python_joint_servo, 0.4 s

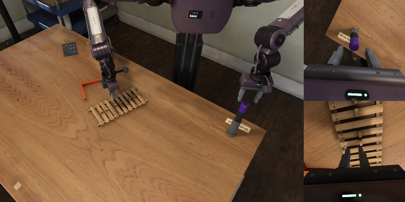R joints 64 90 -95 109 -61 -10 166, 326 -439 87, 0 0 -100, 86 52 0, 21. L joints 121 33 -128 102 -65 21 -32, 495 178 262, 0 0 -100, -11 -99 0, 56. Torso joints 783. Base. Camera 1144 -218 964, -66 -1 -75, -2 100 1
right.servo_j([1.124, 1.564, -1.659, 1.900, -1.058, -0.169, 2.889])
right.gripper.move(0.021)
left.servo_j([2.111, 0.577, -2.235, 1.776, -1.140, 0.361, -0.551])
left.gripper.move(0.056)
torso.move(0.783)
base.move(0.000, 0.000, 0.000)

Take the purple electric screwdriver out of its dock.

right.servo_j([1.124, 1.563, -1.659, 1.899, -1.058, -0.169, 2.890])
left.servo_j([2.075, 0.573, -2.242, 1.768, -1.118, 0.331, -0.549])
